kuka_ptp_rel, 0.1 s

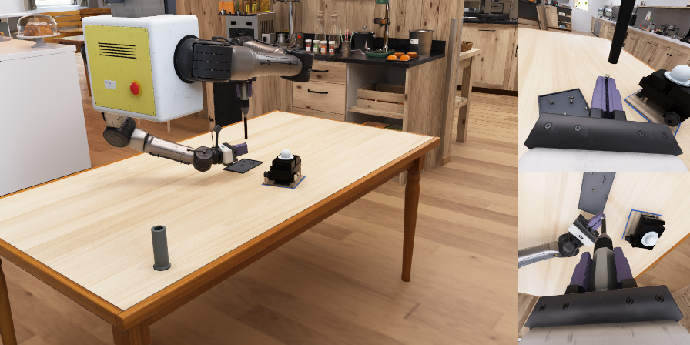R joints 80 9 -81 86 79 -96 -139, 521 42 314, 0 0 -100, 56 -83 0, 30. L joints 23 27 -70 88 -87 -39 -58, 512 48 96, 90 -43 7, -43 -90 0, 2. Torso joints 419. Base. Camera -1072 -1215 733, 75 57 -34, 59 -80 -3

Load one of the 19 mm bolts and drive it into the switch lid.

R: GRIP(0.0)
L: PTP_REL {A1 -0.04, A2 0.02, A3 0.25, A4 0.68, A5 0.81, A6 0.18, A7 -1.07}
L: GRIP(0.2)
